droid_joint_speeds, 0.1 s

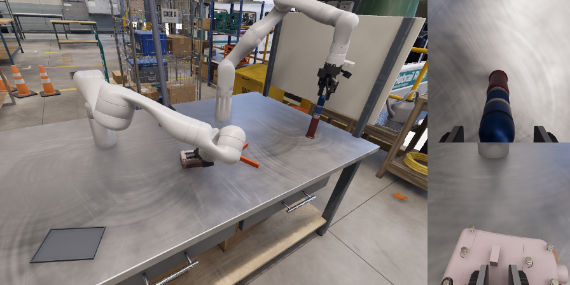R joints 4 85 -66 52 26 103 122, 418 -36 61, -79 10 -61, 12 99 0, 19. L joints -61 37 -43 77 25 76 138, 467 637 240, 0 0 -100, 87 -50 0, 63. Camera 1053 -381 554, -71 47 -52, 52 85 6

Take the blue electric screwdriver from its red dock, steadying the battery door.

[0.00, 0.00, 0.00, 0.00, 0.00, 0.00, 0.00, 0.78, 0.00, 0.07, 0.04, 0.12, 0.05, -0.17, -0.04, 0.27]
